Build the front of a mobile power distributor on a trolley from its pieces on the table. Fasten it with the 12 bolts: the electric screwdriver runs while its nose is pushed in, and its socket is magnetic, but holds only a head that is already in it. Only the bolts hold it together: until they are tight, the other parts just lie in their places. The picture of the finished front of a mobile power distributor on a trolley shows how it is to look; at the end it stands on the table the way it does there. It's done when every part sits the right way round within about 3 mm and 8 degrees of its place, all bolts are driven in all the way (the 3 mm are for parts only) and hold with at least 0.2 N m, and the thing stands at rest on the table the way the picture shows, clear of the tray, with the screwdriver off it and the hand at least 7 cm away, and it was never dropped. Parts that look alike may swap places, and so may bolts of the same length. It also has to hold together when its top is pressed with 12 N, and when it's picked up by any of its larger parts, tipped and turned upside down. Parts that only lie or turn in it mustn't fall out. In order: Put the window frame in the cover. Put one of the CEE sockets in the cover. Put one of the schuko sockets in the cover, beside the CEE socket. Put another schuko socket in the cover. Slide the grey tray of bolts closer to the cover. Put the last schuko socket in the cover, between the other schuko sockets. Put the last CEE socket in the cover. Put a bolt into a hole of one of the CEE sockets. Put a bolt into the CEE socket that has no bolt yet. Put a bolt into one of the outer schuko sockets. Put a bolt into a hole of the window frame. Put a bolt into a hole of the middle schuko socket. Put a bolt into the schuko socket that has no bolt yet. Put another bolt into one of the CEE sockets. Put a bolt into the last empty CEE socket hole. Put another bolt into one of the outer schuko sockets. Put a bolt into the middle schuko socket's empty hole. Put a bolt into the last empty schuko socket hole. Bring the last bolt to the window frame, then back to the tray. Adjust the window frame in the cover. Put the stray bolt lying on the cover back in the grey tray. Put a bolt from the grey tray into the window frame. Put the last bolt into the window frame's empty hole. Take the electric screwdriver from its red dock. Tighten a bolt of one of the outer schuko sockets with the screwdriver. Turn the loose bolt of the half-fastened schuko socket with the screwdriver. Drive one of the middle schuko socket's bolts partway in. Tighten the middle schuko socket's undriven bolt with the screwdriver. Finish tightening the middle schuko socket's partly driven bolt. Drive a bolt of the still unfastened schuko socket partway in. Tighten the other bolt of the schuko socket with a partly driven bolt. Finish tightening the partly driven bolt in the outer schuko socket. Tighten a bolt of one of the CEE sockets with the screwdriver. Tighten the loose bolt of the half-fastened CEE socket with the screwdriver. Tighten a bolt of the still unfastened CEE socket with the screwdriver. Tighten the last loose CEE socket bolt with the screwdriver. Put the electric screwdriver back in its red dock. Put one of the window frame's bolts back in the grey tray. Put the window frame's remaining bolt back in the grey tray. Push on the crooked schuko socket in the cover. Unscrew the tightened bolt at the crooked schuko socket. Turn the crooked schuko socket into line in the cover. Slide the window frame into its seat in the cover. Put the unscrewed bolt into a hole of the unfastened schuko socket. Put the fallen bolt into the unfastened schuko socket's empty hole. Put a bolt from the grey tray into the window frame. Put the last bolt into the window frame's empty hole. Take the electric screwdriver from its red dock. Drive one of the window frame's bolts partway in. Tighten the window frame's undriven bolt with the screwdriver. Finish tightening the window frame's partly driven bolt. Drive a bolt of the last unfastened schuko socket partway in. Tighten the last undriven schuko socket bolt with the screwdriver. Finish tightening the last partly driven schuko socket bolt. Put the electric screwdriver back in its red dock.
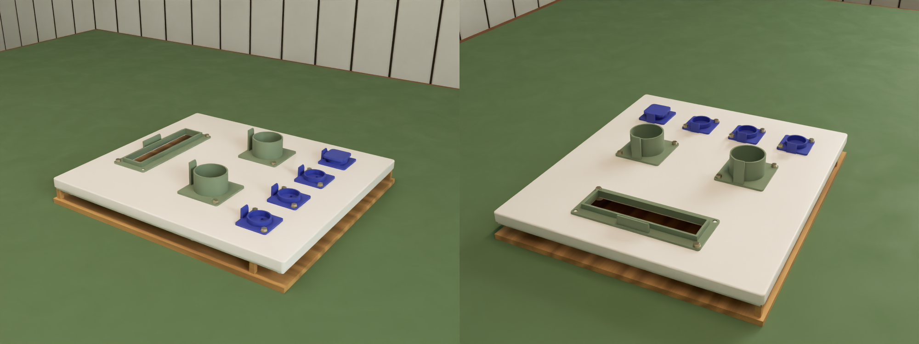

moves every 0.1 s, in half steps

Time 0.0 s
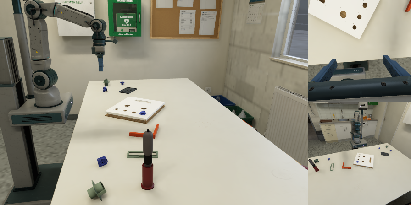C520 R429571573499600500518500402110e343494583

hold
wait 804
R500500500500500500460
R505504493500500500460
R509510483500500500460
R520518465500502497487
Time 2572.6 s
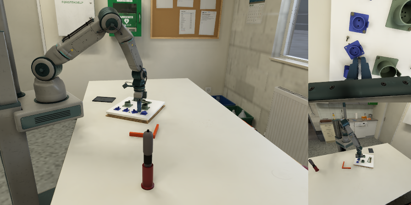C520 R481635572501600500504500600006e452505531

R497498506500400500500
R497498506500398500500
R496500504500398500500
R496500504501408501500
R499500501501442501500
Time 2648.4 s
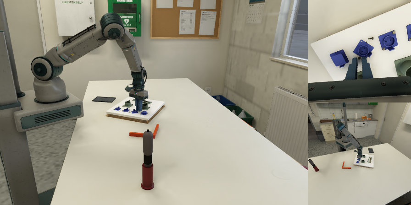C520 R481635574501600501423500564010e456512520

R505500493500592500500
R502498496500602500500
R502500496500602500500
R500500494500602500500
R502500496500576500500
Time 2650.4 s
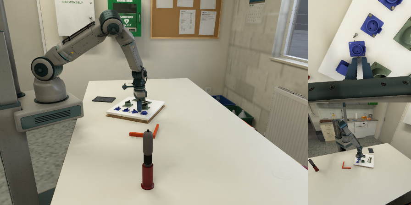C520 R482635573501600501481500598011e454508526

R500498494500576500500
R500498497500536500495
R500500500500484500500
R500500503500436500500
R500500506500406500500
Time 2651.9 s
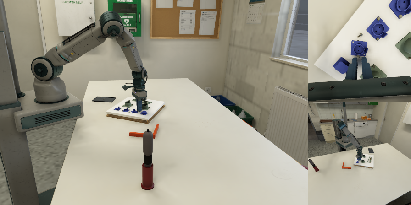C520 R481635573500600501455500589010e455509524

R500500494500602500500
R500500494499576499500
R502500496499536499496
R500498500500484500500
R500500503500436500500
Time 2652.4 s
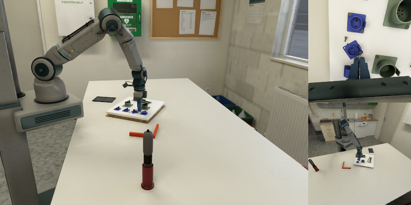C520 R482635573501600500510500600002e453506529

R498500504500406500500
R498500507500398500500
R497500506500398500500
R497500506500398500500
R497500503501424501500
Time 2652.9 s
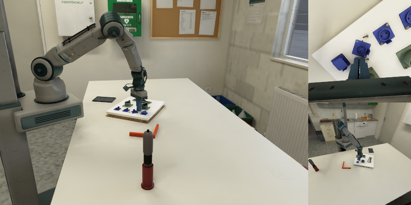C520 R481635574501600500429500571002e456511521

R499500501501464501500
hold
hold
hold
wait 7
R500498500
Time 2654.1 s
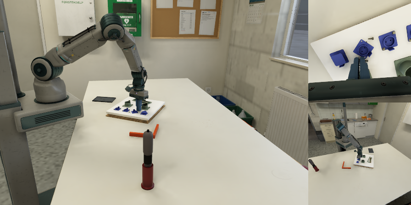C520 R481635574500600501419499559002e456512519

hold
hold
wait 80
R500498500
R500494500
R500488500e498496491
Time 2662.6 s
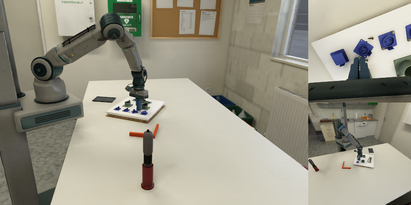C520 R481634574500600501419499559002e456512519

R497480500
R497474500500500500528
R500466500
R501464501
R500470500
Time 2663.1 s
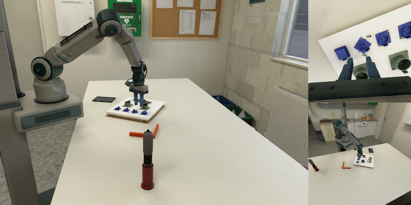C520 R481626574500600501419499559030e453508517

R499482499
R500490500
hold
hold
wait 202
R500500500500502500504
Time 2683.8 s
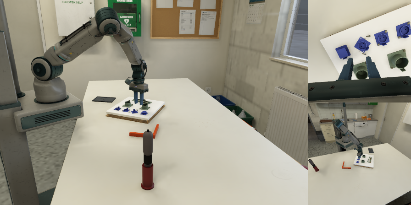C520 R481624574500600501419499559030e452506516

R500500500500510500500
R499500499500524500500
R497500497500540500497
R494502497500552500500
R493500495499564499500
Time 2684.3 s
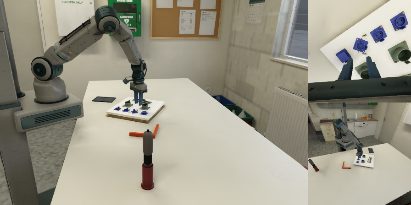C520 R480624573500600501433499575031e451504518

R492500497500572500500
R492500497500574500500
R493500495500574500500
R493500495500572500500
R493500495500572500500
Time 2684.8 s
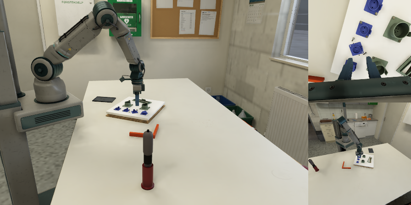C520 R478625573501600501498499600031e447499525

R493500495500574500500
R493498495500574500500
R492500494499574501500
R493500495499574501500
R493500495500572500500
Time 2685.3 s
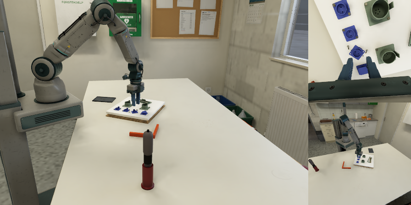C520 R476625572500600500560500580031e444495532

R493500495499570499500
R494502497499568499500
R496508498500560500500
R496512496500546500500
R497512497500532500500
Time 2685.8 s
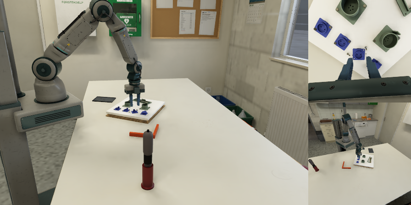C520 R475626571501600499593499536031e441493538

R497510500500516500500
R499508501500506500500
hold
hold
hold
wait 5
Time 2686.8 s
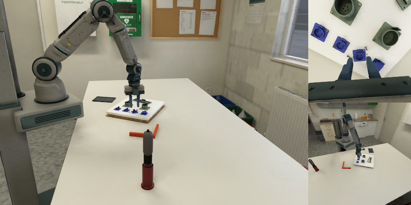C520 R475628571501600499596499528031e441494540

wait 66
R500504500
R501510499
R501518499
R500524500
R500524500
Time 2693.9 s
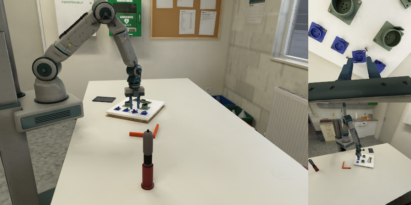C520 R475631571501600499596500528031e443496541

R500520500
R501514499
R500510500
R500506500
R500504500
